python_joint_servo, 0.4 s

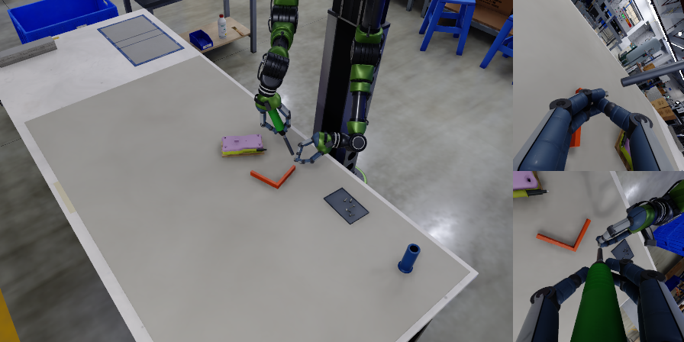R joints -45 28 70 -16 -87 -95, 484 219 1010, -20 37 -91, -76 53 38, 20, tips 0 -19 145, 12 18 145, -12 18 146. L joints 45 -9 52 105 -92 -1, 433 273 867, 94 -14 -31, 11 -73 67, 0, tips 0 2 142, 12 0 144, -12 0 144. Torso joints 797. Base. Camera 1246 1074 1995, -42 -55 -73, -79 61 0
right.servo_j([-0.783, 0.497, 1.221, -0.278, -1.515, -1.661])
right.gripper.move(0.020)
right.move_thumb(0.000, -0.019, 0.145)
right.move_index(0.012, 0.018, 0.145)
right.move_middle(-0.012, 0.018, 0.146)
left.servo_j([0.789, -0.151, 0.910, 1.825, -1.605, -0.010])
left.gripper.move(0.000)
left.move_thumb(0.000, 0.002, 0.142)
left.move_index(0.012, 0.000, 0.144)
left.move_middle(-0.012, 0.000, 0.144)
torso.move(0.797)
base.move(0.000, 0.000, 0.000)

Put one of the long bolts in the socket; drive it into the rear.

right.servo_j([-0.794, 0.484, 1.206, -0.281, -1.491, -1.643])
right.gripper.move(0.005)
right.move_thumb(0.000, 0.010, 0.131)
right.move_index(0.012, -0.003, 0.137)
right.move_middle(-0.012, -0.006, 0.135)
left.move_thumb(0.000, -0.021, 0.127)
left.move_index(0.012, 0.019, 0.134)
left.move_middle(-0.012, 0.018, 0.134)
